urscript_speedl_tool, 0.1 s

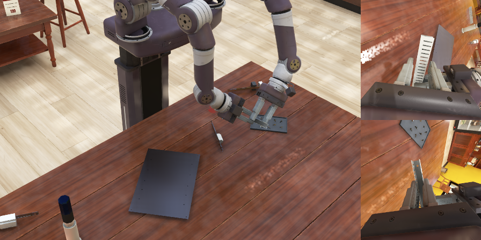R 262 1055 1288, 79 60 14, 46 -73 51, 15. L 283 1026 1243, -46 73 -50, -87 -49 8, 36. Base. Camera 1218, 0 64 77, 100 -1 0

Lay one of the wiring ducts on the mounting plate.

speedl(in_tool([0.000, 0.000, 0.000, 0.00, 0.00, 0.00]), a=5) # right
rq_move(233) # right
speedl(in_tool([-0.007, -0.001, -0.018, 0.00, 0.00, 0.00]), a=5) # left
rq_move(157) # left
set_base([0.000, 0.000, 0.00])
